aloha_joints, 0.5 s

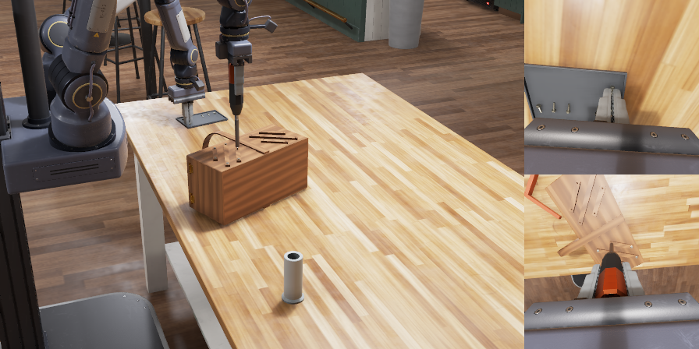R joints -11 16 -8 103 -20 64 13, 426 -236 1083, 0 0 -100, 0 -100 0, 32. L joints 2 61 -35 97 28 23 56, 444 356 775, 0 1 -100, -98 -18 -1, 2. Torso joints 582. Base. Camera -83 -1859 1673, 30 85 -44, 94 -34 -1
[0.035, 1.056, -0.602, 1.685, 0.491, 0.409, 0.979, 0.02, -0.199, 0.278, -0.148, 1.795, -0.347, 1.118, 0.219, 0.29, 0.582, 0.000, 0.000, 0.000]

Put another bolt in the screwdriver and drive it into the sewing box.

[0.031, 1.052, -0.604, 1.689, 0.491, 0.407, 0.981, 0.00, -0.196, 0.277, -0.149, 1.800, -0.345, 1.112, 0.214, 0.01, 0.582, 0.000, 0.000, 0.000]
